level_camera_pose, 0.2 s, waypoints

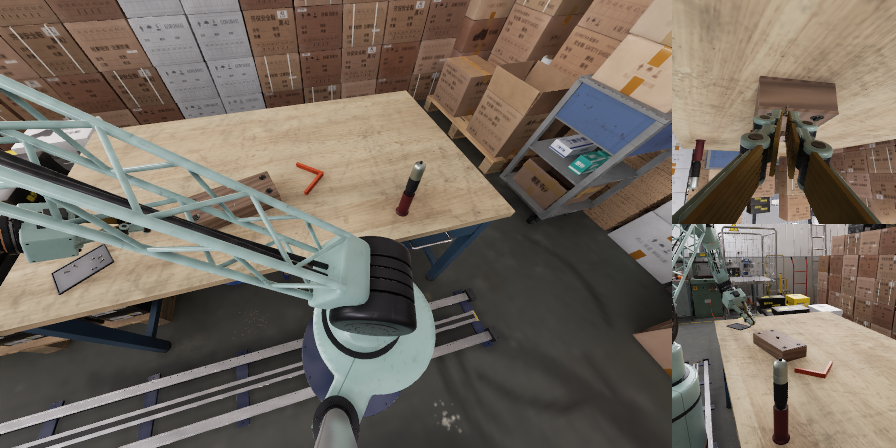R -556 561 399, 64 55 54, -58 -12 81, 6. Base. Camera 668, 0 82 57, 100 0 0
R361640350564555554442488581006 B500500500

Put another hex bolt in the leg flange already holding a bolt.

R372640355571531563434498575005
